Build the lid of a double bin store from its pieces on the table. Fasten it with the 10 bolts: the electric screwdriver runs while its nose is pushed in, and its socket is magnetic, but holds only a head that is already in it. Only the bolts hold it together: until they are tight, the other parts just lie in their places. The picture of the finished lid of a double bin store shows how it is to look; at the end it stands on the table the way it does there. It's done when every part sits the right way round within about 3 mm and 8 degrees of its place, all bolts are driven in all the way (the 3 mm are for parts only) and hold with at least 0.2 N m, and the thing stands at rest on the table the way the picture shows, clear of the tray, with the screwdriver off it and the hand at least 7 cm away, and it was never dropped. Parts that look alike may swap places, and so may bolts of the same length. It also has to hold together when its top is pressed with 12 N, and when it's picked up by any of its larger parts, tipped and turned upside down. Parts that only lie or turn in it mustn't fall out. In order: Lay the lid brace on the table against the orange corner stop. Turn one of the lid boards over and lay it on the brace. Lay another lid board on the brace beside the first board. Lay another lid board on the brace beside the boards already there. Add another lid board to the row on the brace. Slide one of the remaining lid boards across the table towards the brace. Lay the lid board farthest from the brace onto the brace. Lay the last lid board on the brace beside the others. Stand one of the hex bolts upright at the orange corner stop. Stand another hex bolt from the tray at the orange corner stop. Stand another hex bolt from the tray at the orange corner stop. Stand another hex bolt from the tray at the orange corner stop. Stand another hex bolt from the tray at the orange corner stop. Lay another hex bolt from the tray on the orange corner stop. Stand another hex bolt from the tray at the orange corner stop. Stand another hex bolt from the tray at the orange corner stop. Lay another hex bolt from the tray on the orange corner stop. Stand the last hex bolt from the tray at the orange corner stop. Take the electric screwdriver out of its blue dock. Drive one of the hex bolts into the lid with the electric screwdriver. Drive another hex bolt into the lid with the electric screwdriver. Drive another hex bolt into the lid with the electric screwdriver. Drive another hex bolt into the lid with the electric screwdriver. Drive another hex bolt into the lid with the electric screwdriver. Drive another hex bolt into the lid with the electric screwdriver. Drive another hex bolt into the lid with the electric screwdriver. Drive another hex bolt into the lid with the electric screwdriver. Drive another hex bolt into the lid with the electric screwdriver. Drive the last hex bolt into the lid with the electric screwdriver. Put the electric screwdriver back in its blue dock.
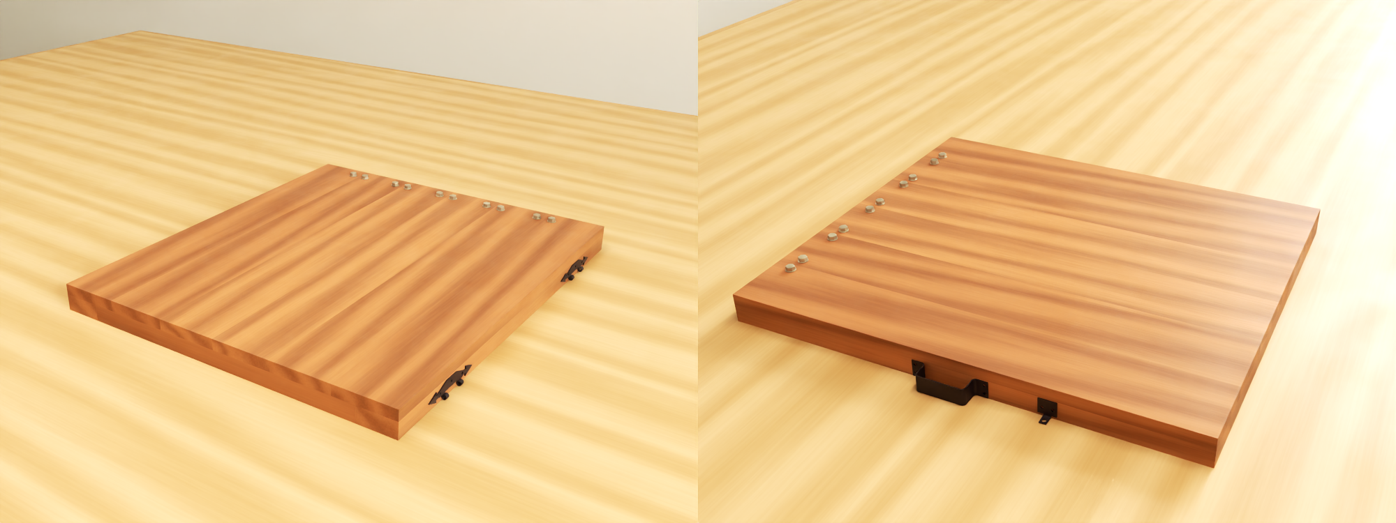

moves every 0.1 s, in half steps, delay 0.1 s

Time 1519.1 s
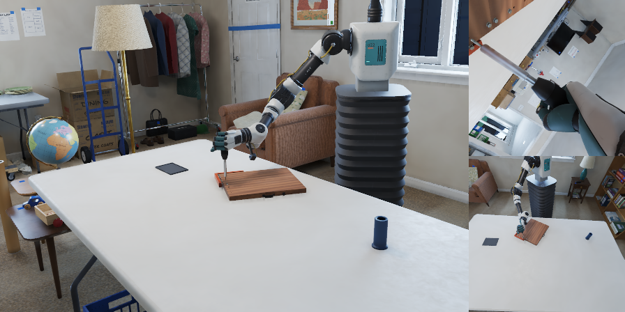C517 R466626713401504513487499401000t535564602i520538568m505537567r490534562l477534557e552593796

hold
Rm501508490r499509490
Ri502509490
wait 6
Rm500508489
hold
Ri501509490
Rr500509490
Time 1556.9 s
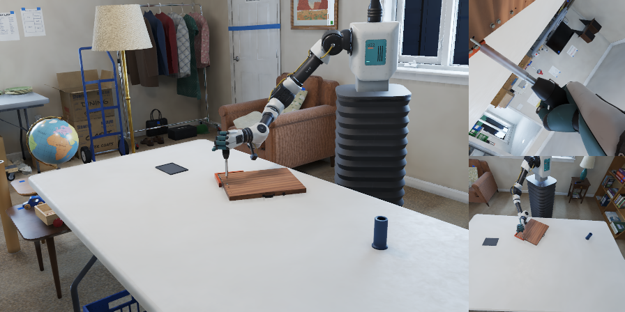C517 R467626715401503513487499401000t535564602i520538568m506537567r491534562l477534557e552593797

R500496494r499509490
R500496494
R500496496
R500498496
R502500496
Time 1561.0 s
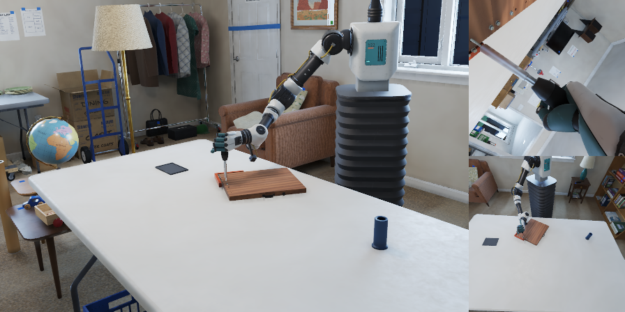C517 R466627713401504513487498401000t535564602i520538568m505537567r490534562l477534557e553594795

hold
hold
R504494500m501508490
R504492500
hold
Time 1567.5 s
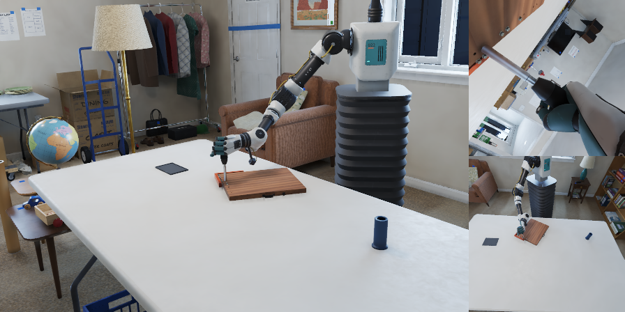C517 R466631713401505513487499401000t535564602i520538568m506537567r491534562l477534557e554595792

R504504502
hold
Rm500508490
Ri501509489
hold
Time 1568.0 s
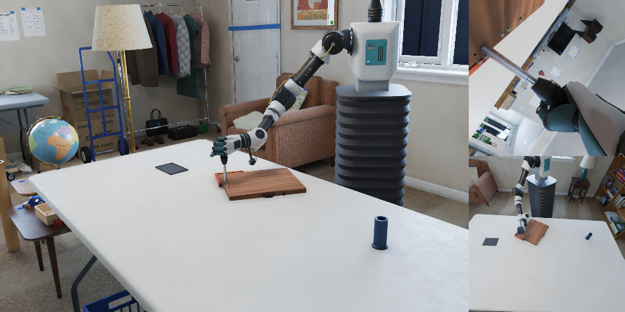C517 R466632713401505513487499401000t535564602i520538568m506537567r491534562l477534557e554595792

R506504502
hold
R504504502
hold
Rt499502499
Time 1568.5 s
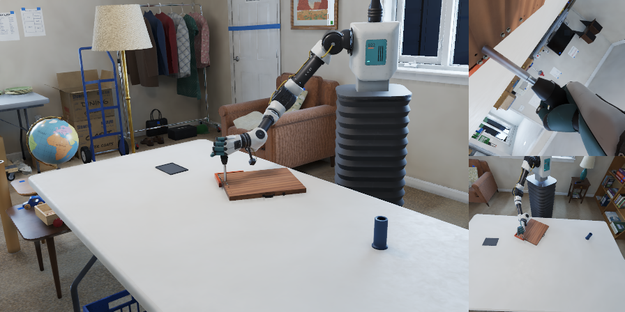C517 R466632713401505513487498401000t535564602i520538568m506537568r490534562l477534557e554595792

Rt499503499
hold
hold
Rm500508489
Rt499503498
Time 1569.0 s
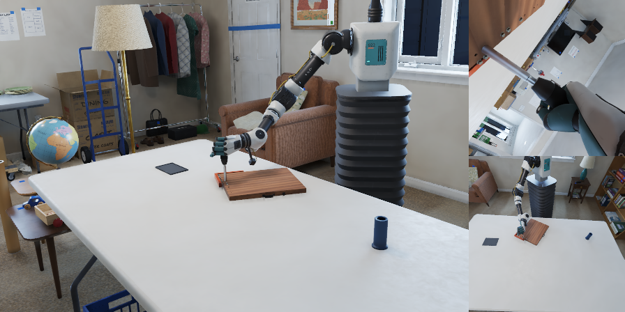C517 R466632713401505513487499401000t535564603i520538568m506537568r490534562l477534557e554595792

Rt499504498
hold
Rt499504497r500509489
Ri502509489
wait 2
R498504498502500498500t500501499
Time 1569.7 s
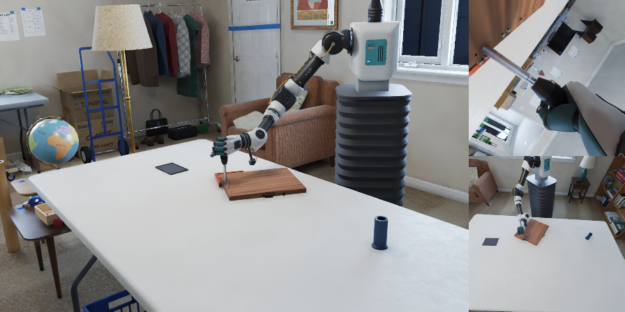C517 R466632713401505513487499401000t535565602i520538568m505537567r491534562l477534557e554595792

R490504495505500490500l499508494
R479506491509500481500t500501500
R473510490510502473500
R469514488510502469500
R469516490510500467500t499502499
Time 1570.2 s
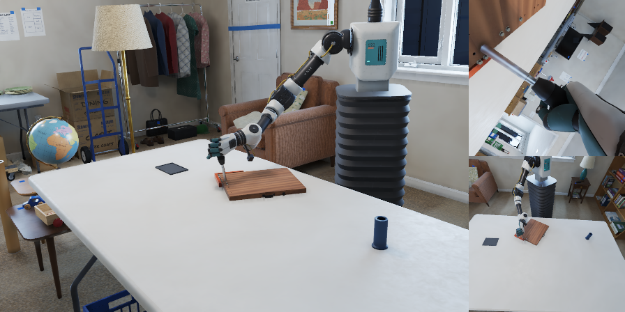C517 R460635711404522515487507401000t535564603i520538568m505537567r491534562l477534557e552593789

R473516490510500471500t499502498
R477514491508500475500
R487508493507500482500t499502499l500509494
R496498496503500490500r499509490
hold
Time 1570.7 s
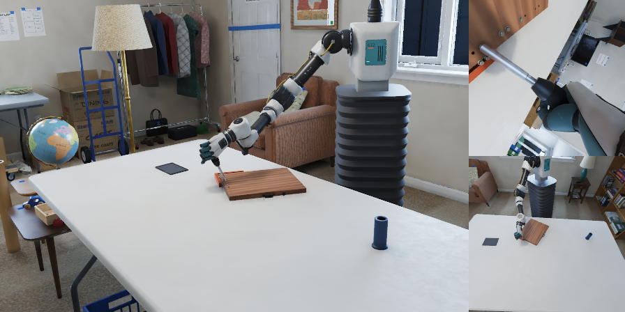C517 R454639709409539516489516402000t535564603i520538568m505537567r491534562l477534557e551593782

Ri501509489
hold
hold
hold
Rm499508489
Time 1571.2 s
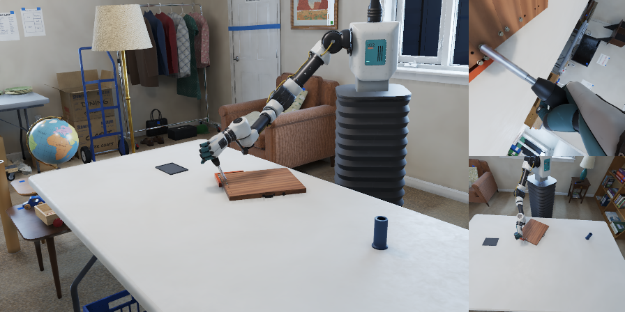C517 R454638709409538516489516402000t535564603i520538568m505537567r491534562l477534557e551593782

Rl500509494
hold
Rt499502498m500508489
hold
Rt499503498
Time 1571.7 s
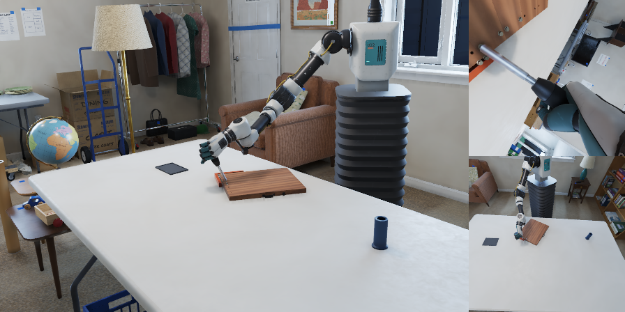C517 R454638709409538516489516402000t535564602i520538568m505537567r491534562l477534557e551593782

hold
hold
hold
Rt499503498
hold
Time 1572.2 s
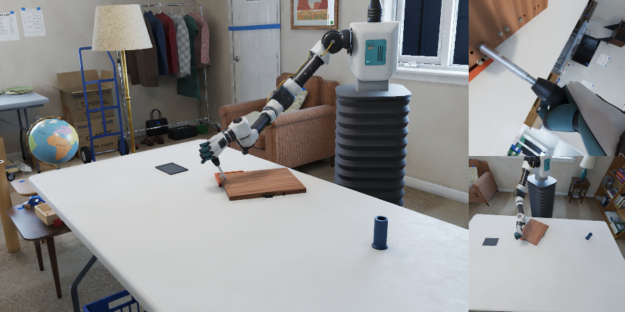C517 R454638709409538516489516402000t535564602i520538568m505537567r491534562l477534557e551593782

hold
Rt498504498
hold
Rt499503498m501508489
Rt500501499
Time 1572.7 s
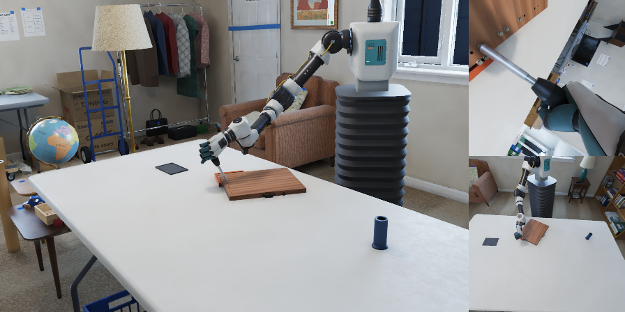C517 R454638709409538516489516402000t534565602i520538568m505537567r491534562l477534557e551593782

hold
hold
Rm500508489
hold
hold
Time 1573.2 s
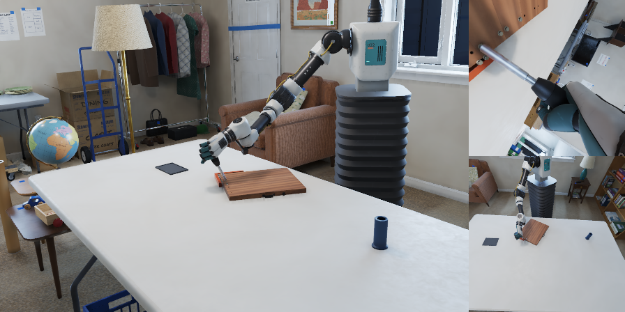C517 R454638709409538516489516402000t535564602i520538568m506537567r491534562l477534557e551593782

Rt499502499
hold
Rt499503499
hold
hold
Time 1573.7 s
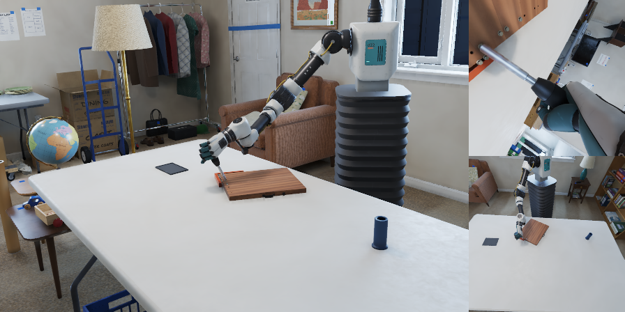C517 R454638709409538516489516402000t535564603i520538568m506537567r491534562l477534557e551593782

Rt499502499
Rt499501499
hold
hold
R504494500500500498500l500509495
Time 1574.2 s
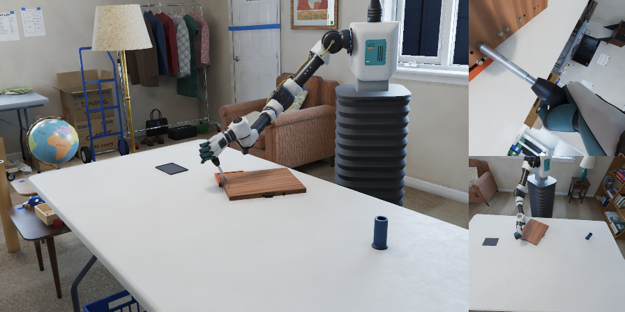C517 R454638709409538516489516402000t535564603i520538568m506537567r491534562l477534557e551593782

hold
Rm499508489
hold
Rt499502498
Rt499503498
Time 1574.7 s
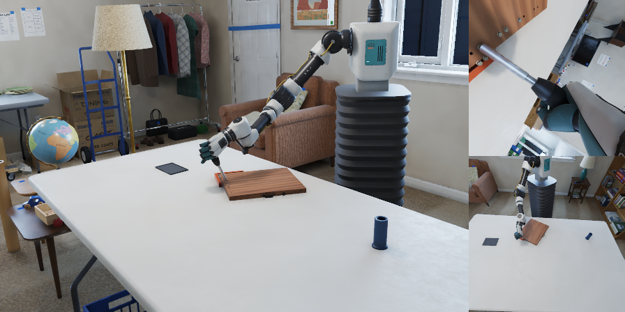C517 R455638709409539516489516402000t535564603i520538568m505537567r491534562l477534557e551593782

Rm500508489
hold
hold
Rt499503498l499508494
hold
hold
hold
Rt499504498
hold
Rm501508489
hold
hold
Rl500509494
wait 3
Rm500508489
Rt498504497
hold
hold
Rt500501499
Rt500501500
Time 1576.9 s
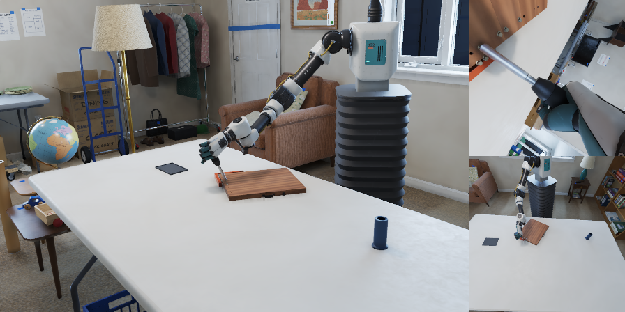C517 R455638709409539516489516402000t535565602i520538568m506537567r491534562l477534557e551593782

hold
Rm499508490
hold
hold
Rt499502498
hold
Rt499503498
hold
Rm500508489
hold
Rt499503498
hold
hold
Rt499504498m501508489
hold
Rl500509493
Rt498504498i501508489
hold
Rt499503498l500509494
Rt500501499
Rm500508490
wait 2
R504494502
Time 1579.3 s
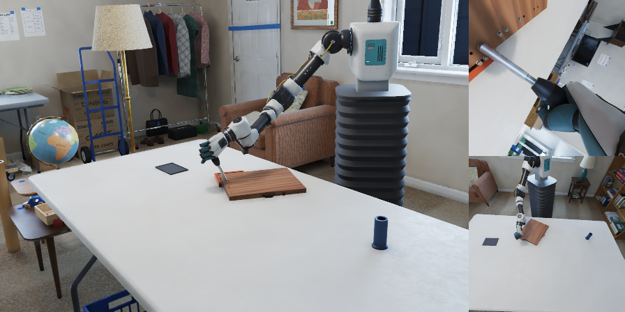C517 R455638709409539516489516402000t535564603i520538568m506537567r491534562l478534557e551593782

R508482503498500504500
R510470505497500508500t499502498
R511466509495500510500t499503498
R509472511495500512500m499508490
R511478513495500516500
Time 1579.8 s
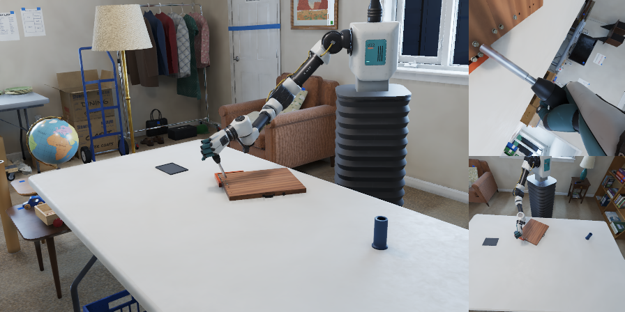C517 R456634710407534516488513402000t535564602i520538568m506537567r491534562l478534557e550592788

R515478515493500522500
R519478515492500525500
R521482515492500525500t498503498i501509489
R521484515493500522500
R519488513495500520500
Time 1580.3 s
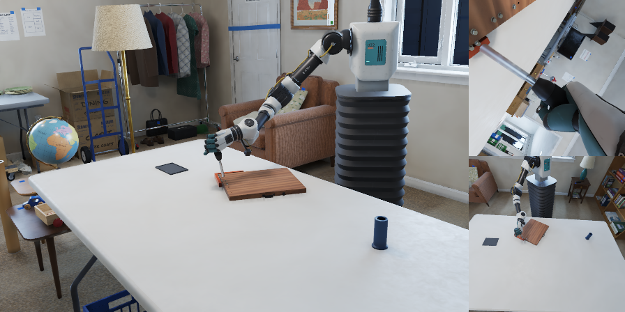C517 R459629714402516514487504401000t534565602i520538568m505537567r491534562l478534557e550591794

R515490509495500516500t499504498m500508490
R511494509497500512500l500509495
R509496507497500508500
R506498506498500506500
hold
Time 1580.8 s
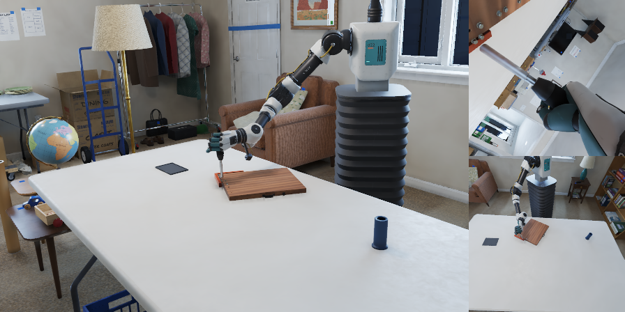C517 R462628716401504514486499401000t534565602i520538568m505537567r491534562l478534557e551592796

Rm501508489
Rt499504497
hold
Rl499508494
hold
hold
Rt499504497
hold
Rm500508489
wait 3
Rl500509494
hold
R504496500
hold
Rm499508490
Rt499504498
Ri502509489
hold
Rt499505498
R502496500t499502499
R500498496t500501499
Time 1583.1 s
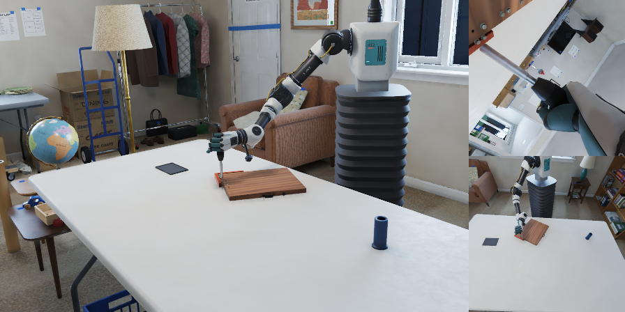C517 R462628717401503514486499401000t535565603i520538568m505537567r491534562l477534557e551592795

R500500494m500508489
R500504496t500501499
R502506498
R502506498t499502499
R502502498m501508490
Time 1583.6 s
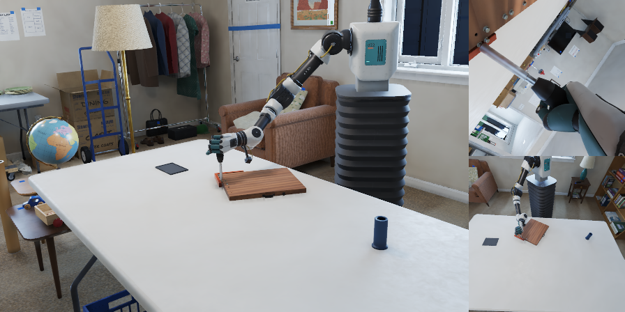C517 R461630716401503514486499401000t535564603i520538568m505537567r491534562l477534557e552593793

hold
Rt498503498
hold
hold
Rt500501499i501509489
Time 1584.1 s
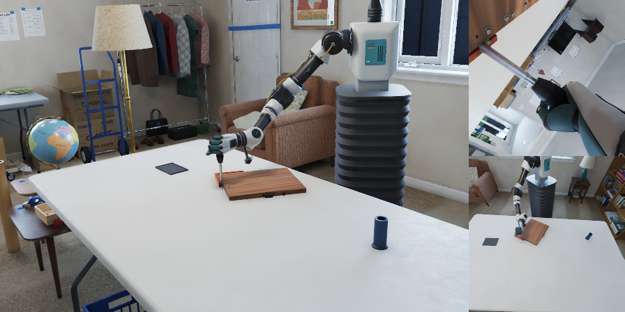C517 R461630715401504514486499401000t535564602i520538568m506537567r491534562l477534557e552593793

hold
hold
Rm500508489
Rt499502499
hold
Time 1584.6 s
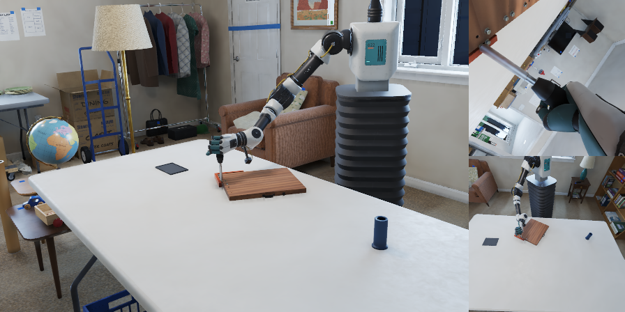C517 R461631715401504514486499401000t535564602i520538568m506537567r491534562l477534557e552593793

hold
Rt499503499
Rl500509494
R504494502m499508490
R504490502
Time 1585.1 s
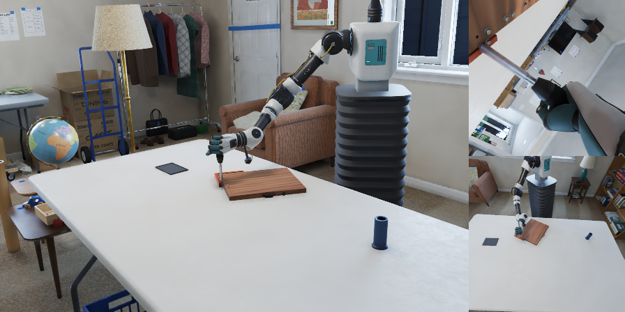C517 R461631716401504514486499401000t535564603i520538568m505537567r491534562l477534557e552593793

hold
hold
R502496500
Rt499503498
R504498500i501509490
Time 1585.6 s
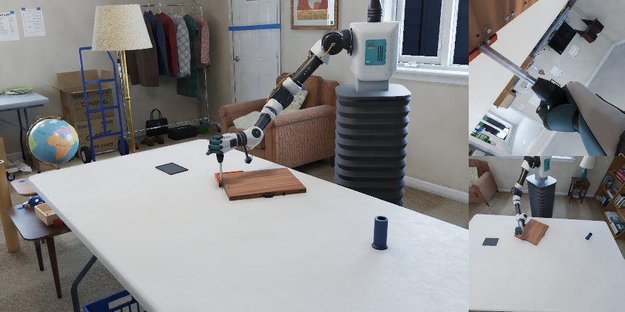C517 R461630716401503514486499401000t535564603i520538568m505537567r491534562l477534557e552593793

Rm500508489
Rt498503497
Rt498504497
hold
Rm501508490
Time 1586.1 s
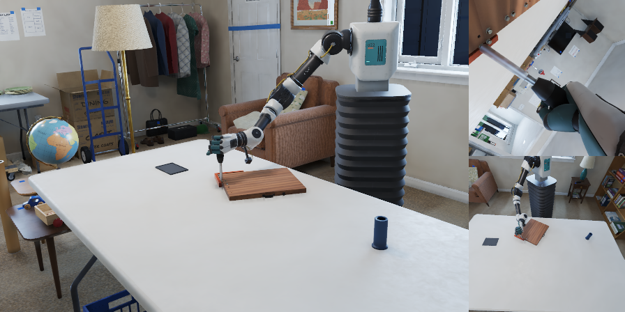C517 R462630716401504514486499401000t534565602i520538568m505537567r491534562l477534557e552593793

hold
hold
hold
hold
hold
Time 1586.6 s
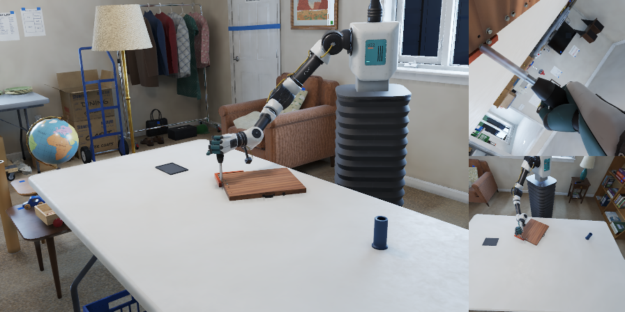C517 R462630716401504514486499401000t534565602i520538568m506537568r491534562l477534557e552593793

Rt499504498
Ri501509489
Rm500508489
hold
R502498498
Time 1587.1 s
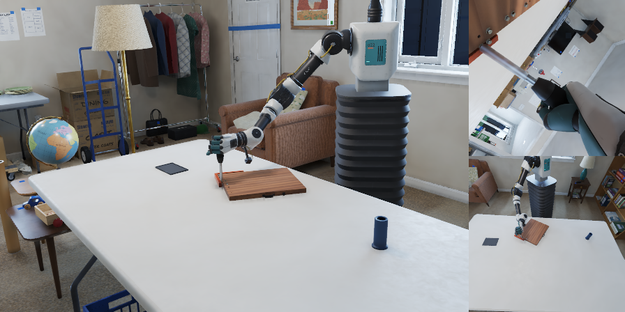C517 R462630716401504513486499401000t534565602i520538568m506537567r491534562l477534557e552593793

R500502498
R500504500
R500508502
hold
Ri502508489
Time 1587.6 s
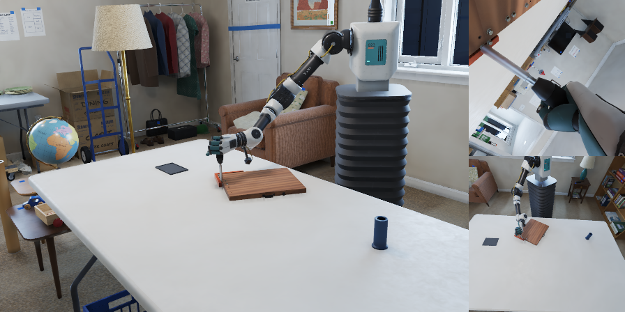C517 R461631716401505513487499401000t534565602i520538568m506537567r491534562l477534557e552593792

hold
Rt500504497
R504498500
R508496499
R508494501
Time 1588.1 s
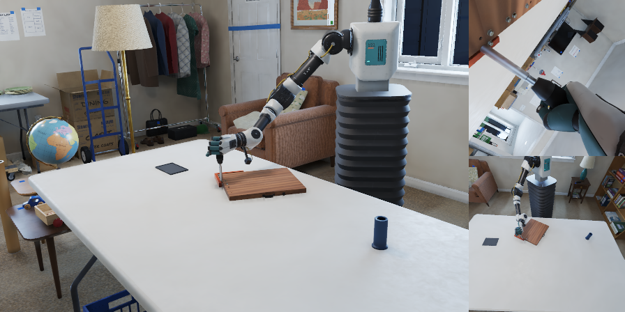C517 R461631716401505513487499401000t535565602i520538568m506537567r491534562l477534557e552593793

Rm499508489
Rt499502499
Rt499501500
Rt499500500
hold
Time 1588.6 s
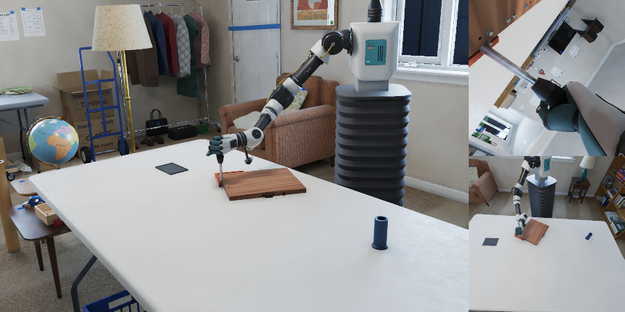C517 R462631716401504514486499401000t535564603i520538568m505537567r491534562l477534557e552593793

Rm500508489
hold
hold
Ri501509489
hold
